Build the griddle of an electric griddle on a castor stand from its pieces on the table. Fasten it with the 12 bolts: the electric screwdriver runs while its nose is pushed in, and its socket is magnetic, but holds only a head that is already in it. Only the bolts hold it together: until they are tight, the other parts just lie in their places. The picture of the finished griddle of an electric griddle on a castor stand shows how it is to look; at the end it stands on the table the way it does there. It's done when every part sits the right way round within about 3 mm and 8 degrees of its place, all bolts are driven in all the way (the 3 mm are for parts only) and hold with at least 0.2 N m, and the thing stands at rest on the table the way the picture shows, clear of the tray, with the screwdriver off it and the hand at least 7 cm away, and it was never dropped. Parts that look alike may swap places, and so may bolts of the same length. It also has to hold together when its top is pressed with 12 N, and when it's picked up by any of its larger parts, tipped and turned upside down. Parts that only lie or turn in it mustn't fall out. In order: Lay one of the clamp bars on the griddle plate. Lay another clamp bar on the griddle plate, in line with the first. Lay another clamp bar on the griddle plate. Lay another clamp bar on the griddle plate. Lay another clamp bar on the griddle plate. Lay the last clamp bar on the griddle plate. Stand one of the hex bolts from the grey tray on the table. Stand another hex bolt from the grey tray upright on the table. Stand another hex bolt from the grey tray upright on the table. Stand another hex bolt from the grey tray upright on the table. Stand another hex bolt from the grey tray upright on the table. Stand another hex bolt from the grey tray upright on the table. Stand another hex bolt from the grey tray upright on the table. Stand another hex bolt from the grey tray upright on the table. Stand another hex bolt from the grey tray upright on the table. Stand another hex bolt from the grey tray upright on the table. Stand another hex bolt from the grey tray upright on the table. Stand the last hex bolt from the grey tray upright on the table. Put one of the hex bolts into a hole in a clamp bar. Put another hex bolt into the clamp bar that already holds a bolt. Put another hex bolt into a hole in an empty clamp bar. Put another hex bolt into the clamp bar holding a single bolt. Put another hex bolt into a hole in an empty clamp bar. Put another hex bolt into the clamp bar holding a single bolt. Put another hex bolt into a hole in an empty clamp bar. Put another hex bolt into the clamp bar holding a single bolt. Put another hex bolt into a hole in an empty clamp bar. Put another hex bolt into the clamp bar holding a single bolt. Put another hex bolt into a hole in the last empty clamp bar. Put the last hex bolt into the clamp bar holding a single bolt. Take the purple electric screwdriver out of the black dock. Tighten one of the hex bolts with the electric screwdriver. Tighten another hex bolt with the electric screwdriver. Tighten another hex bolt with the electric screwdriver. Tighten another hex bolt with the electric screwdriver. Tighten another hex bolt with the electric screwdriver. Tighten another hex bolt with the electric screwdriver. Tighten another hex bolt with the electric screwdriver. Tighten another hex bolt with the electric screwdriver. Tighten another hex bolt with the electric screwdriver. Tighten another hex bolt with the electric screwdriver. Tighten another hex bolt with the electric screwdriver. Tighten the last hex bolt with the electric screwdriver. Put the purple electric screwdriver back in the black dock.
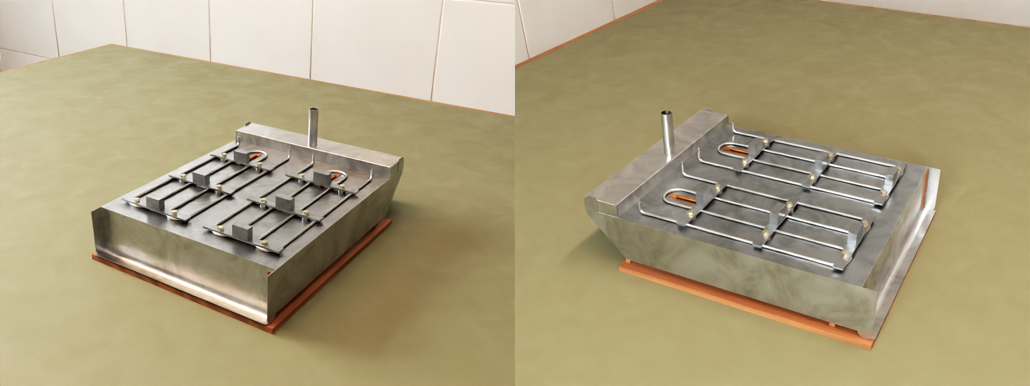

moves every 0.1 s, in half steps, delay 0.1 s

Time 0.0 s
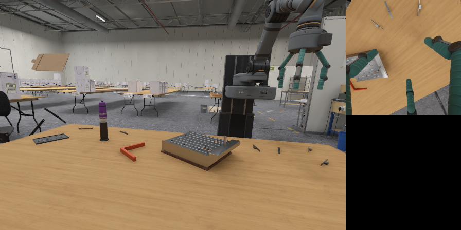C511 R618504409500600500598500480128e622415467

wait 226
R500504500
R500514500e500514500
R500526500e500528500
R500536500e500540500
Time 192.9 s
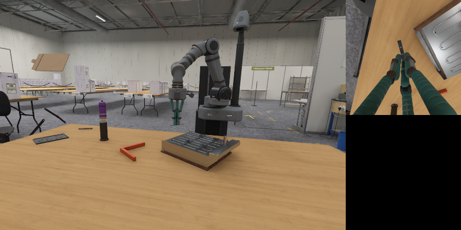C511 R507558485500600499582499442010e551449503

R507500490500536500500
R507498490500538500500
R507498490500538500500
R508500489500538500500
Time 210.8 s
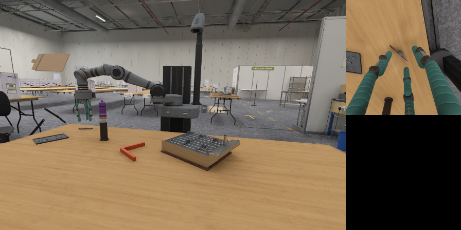C511 R351567528501600500478501598062e409488532

R500514497
R500508500
hold
hold
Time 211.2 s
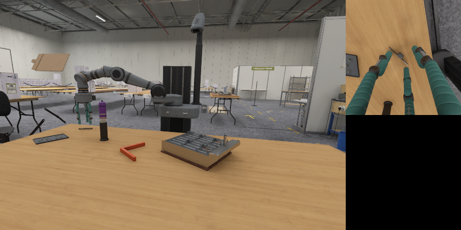C511 R351571528501600500478500598062e409490532

hold
hold
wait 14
R500502500500500500467
R500508500
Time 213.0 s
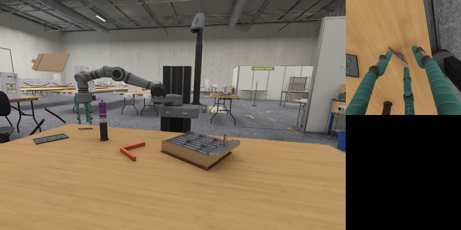C511 R351571528500600500478500598059e409490532

R499516502
R499522502500500503500
R500524503
R502520501
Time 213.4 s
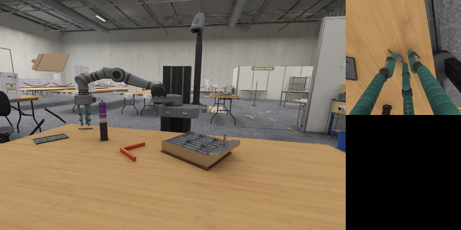C511 R351575528499600500478500598029e409491531

R499516502
R499516502
R500514500
R500510497
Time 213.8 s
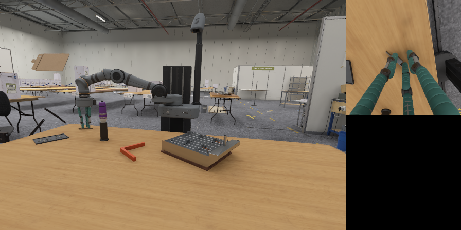C511 R351579528499600500478500598029e409493531

R501504496
R501500496
R501500496
hold
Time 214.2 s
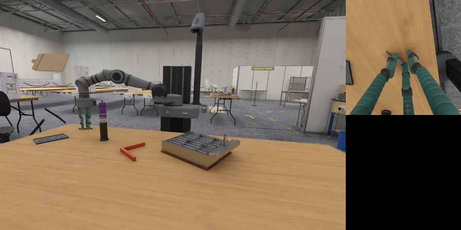C511 R351579528499600500478500598029e409494531

R501500498
hold
hold
hold
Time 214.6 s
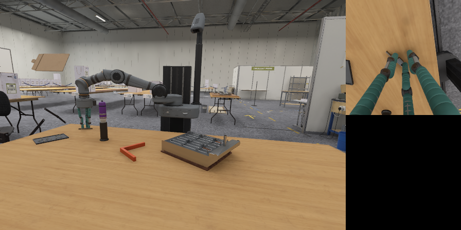C511 R351579527499600500478500598029e409494531

hold
hold
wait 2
R500500500500500500491
hold
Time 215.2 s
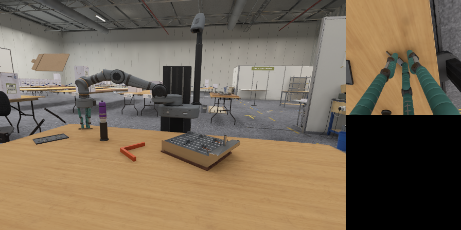C511 R351579527499600500478500598029e409494531

hold
hold
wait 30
R500500500500500500493
R500498500
